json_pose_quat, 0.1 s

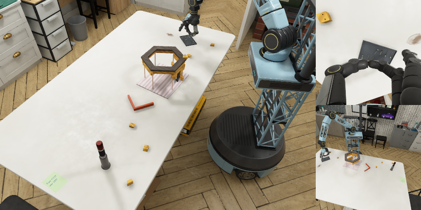R 552 -479 85, 4 -1 -100, 64 -77 3, 0, tips 0 -13 158, 30 100 174, 0 10 160, -30 100 174. Base. Camera 581 1306 1154, 9 -67 -73, -99 -13 0
{"arm": {"position": [0.552, -0.479, 0.085], "rotation": [0.009, 0.940, 0.341, 0.016], "gripper": 0.000, "thumb": [0.000, -0.013, 0.158], "index": [0.030, 0.100, 0.174], "middle": [0.000, 0.010, 0.160], "ring": [-0.030, 0.100, 0.174]}, "base": [0.000, 0.000, 0.000]}

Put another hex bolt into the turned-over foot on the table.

{"arm": {"position": [0.551, -0.461, 0.085], "rotation": [-0.013, 0.924, 0.377, 0.060], "thumb": [0.000, -0.009, 0.156], "middle": [0.000, 0.005, 0.158]}}
